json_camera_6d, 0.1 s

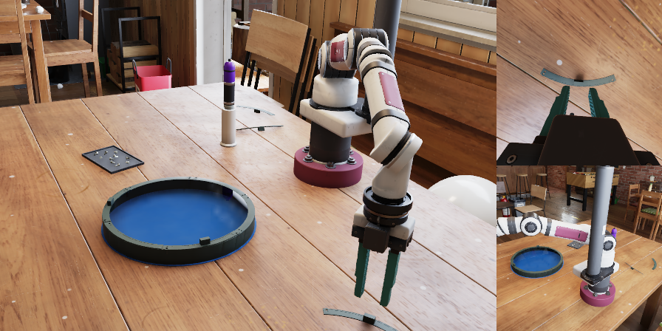R 193 198 866, -4 91 41, -87 -24 44, 30. Camera 585, 3 -91 -41
{"arm": {"position": [0.193, 0.198, 0.866], "rotation": [-0.499, 0.338, -0.798, -0.865, -0.237, 0.442], "gripper": 0.030}}

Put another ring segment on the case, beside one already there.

{"arm": {"position": [0.194, 0.204, 0.867], "rotation": [-0.495, 0.340, -0.800, -0.868, -0.234, 0.437], "gripper": 0.030}}
